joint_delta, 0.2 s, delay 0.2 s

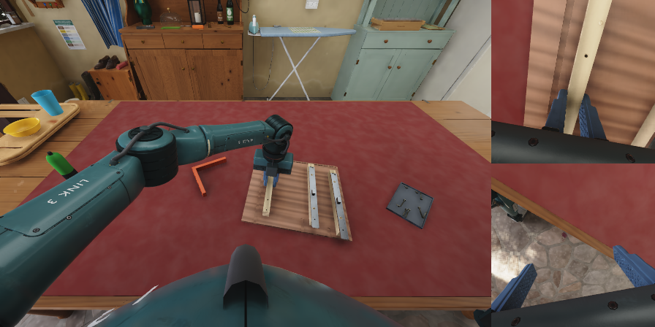R joints 36 127 -77 130 -87 45 -38, 171 -490 91, 2 -2 -100, 70 -72 3, 110. L joints 79 -9 -97 49 -95 78 48, 513 -81 32, -1 0 -100, -20 -98 0, 18. Torso joints 350. Base. Head 0 45. Camera 111 0 520, 71 0 -71, 0 -100 0

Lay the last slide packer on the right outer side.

R501500499499502500497500 L496498498497498496499482 B500500500 E501500
